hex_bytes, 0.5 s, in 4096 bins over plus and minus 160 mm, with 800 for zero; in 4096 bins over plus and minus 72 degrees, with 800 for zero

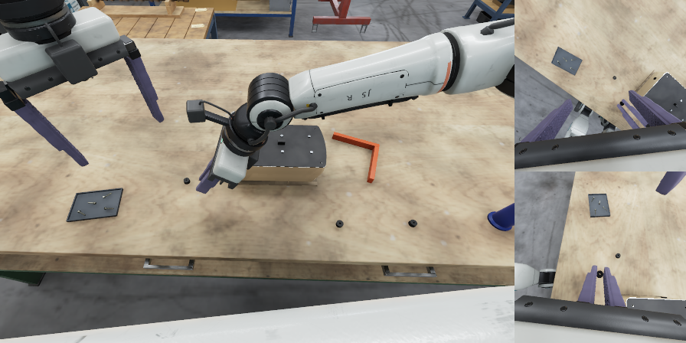R -115 427 272, -51 86 4, 11 2 99, 15. L -232 283 279, 1 100 1, 71 -2 71, 128. Base. Head -5 55. Camera 1280, 0 82 58, 100 0 0

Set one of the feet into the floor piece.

573B6D4806C87C99EFEB4800800800800800800000800800800800800
